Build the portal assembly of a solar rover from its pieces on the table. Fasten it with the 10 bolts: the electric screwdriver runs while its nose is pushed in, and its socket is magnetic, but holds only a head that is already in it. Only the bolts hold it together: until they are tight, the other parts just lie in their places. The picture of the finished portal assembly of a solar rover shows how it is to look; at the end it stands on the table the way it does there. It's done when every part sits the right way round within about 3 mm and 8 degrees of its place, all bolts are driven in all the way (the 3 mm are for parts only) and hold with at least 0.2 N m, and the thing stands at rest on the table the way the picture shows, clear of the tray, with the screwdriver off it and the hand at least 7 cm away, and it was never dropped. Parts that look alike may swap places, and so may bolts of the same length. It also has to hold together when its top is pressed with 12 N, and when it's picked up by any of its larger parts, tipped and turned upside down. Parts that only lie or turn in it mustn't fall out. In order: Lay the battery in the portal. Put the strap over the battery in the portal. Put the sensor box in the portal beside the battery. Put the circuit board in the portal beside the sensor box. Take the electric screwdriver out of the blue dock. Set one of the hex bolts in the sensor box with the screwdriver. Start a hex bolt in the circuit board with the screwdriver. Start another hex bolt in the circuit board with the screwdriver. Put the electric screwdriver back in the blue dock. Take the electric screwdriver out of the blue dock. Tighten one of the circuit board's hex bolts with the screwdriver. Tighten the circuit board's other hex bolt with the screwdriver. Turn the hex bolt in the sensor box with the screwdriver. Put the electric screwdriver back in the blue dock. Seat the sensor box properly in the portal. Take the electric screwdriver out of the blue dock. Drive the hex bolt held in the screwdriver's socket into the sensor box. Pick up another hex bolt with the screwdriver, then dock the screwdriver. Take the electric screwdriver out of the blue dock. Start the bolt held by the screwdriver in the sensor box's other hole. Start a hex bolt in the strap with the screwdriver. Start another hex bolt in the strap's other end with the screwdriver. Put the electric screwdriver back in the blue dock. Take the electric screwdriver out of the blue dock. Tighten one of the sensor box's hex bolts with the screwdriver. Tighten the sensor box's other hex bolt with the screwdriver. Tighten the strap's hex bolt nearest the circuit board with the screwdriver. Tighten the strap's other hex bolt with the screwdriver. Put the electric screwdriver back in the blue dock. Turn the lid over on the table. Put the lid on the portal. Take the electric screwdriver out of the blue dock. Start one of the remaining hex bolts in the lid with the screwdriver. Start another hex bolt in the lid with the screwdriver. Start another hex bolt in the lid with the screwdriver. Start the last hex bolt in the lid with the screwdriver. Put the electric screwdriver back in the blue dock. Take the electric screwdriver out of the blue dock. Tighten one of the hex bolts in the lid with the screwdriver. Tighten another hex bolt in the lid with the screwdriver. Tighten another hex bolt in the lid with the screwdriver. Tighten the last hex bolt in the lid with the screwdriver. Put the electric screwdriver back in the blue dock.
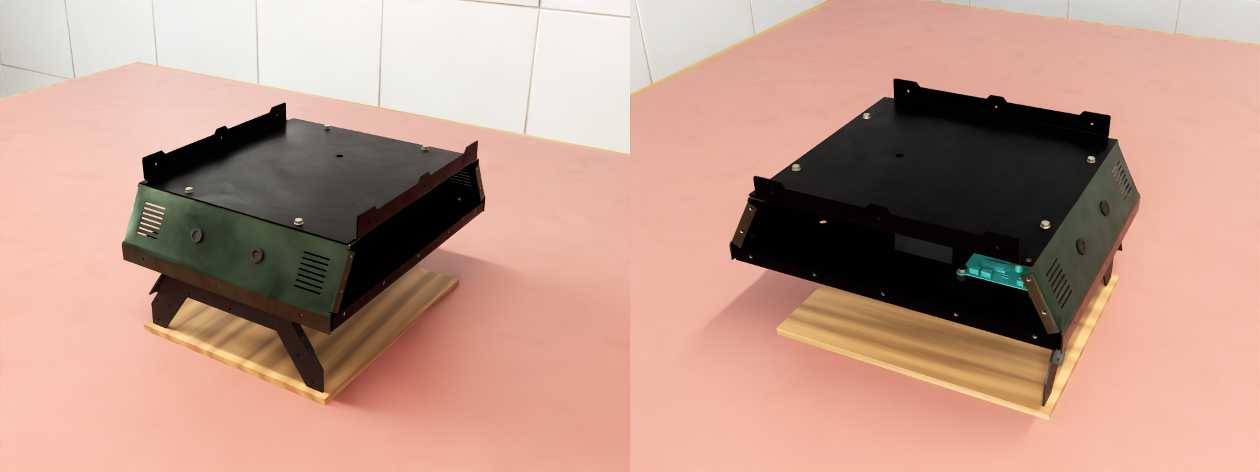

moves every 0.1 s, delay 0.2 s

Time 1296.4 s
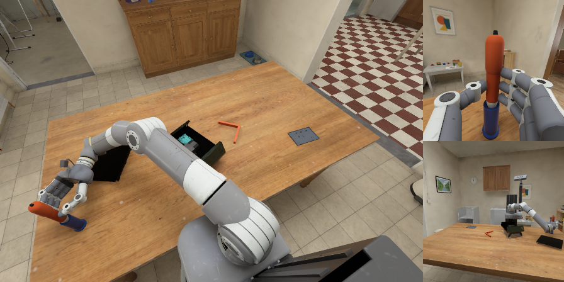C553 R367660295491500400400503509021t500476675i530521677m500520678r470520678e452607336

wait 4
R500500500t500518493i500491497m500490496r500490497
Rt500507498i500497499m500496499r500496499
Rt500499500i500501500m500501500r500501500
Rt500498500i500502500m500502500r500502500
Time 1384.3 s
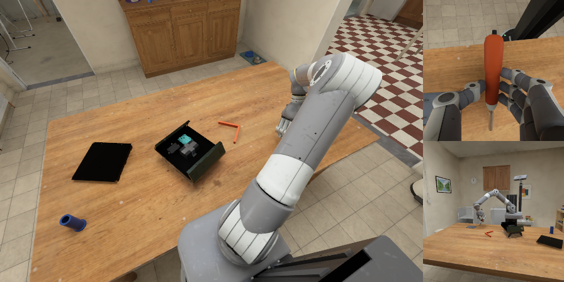C553 R603666380507589454404494474023t500474675i530520677m500520678r470520678e572557329

R548499499504489492500
R549499498504489492500e509499490
R549500498504489491500
R548501498503489491500
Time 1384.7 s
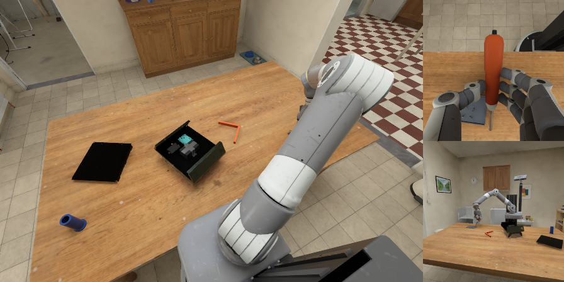C553 R623666380522590462409505460023t500474675i530520677m500520678r470520678e574556326

R545501499503489491500
R543501498503490492500
R532505498502493494500
R519512499501496496500
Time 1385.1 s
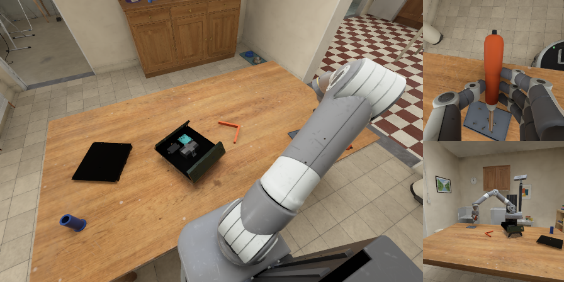C553 R644667379538588471418518446023t500474675i530520677m500520678r470520678e578557323

R507516501501498498500
R501515501
R500509500
R499503500
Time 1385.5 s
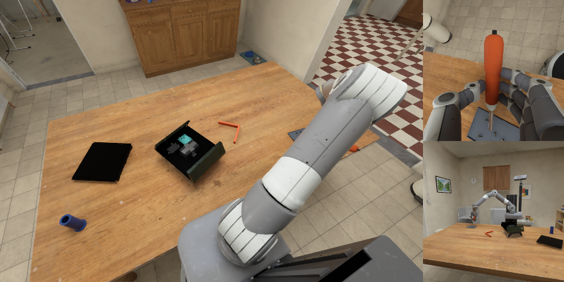C553 R652672379544586474422522442023t500474675i530520677m500520678r470520678e581560323

hold
hold
hold
hold
hold
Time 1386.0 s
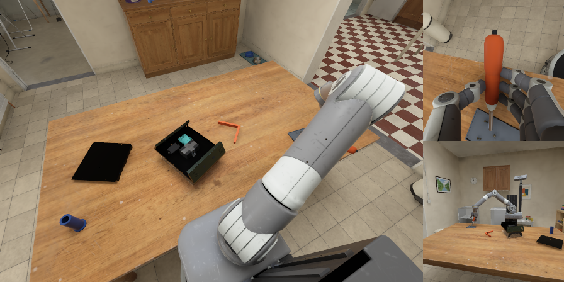C553 R652674379544586474422523442023t500474675i530520677m500520678r470520678e581561324

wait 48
R498499502
R495499507500500499500e500503503
R492500511499500499500
R493504509
R495505506
R497502502
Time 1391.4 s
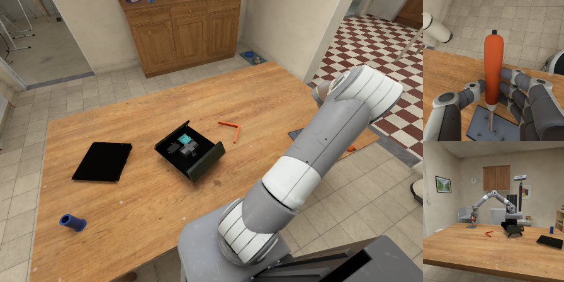C553 R650674382544586474422523442023t500474675i530520677m500520678r470520678e581562326

R496499500
R496499498
R496499498
R496499498
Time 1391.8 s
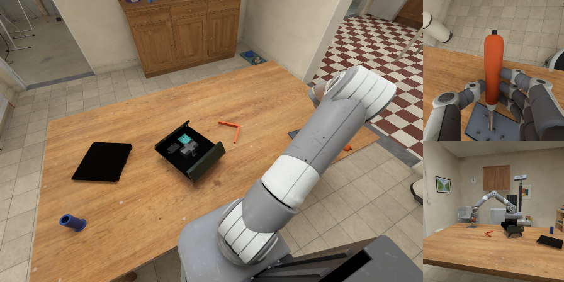C553 R648676383545586474422523442023t500474675i530520677m500520678r470520678e580563327

R496498497i500488496
R498494495
R498492492500502500500
R495495491500505500500
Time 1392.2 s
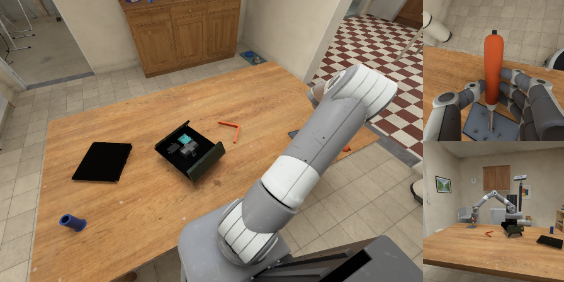C553 R647676382545586474422523442023t500474675i530520677m500520678r470520678e580561326

R492498491500508500500
R489498490500511500500
R488498489500513500500
R488499490500512500500
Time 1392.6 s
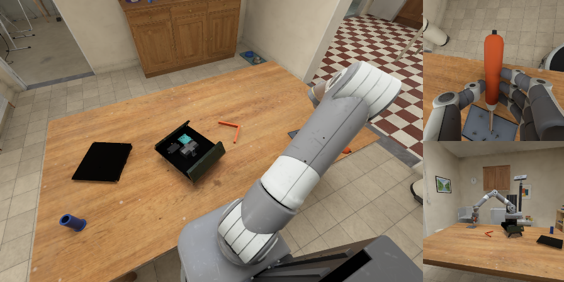C553 R645674378543586471418523447023t500474675i530520677m500520678r470520678e579559325

R490499492499510500500
R492499494499508500500
R494499496500505500500
hold
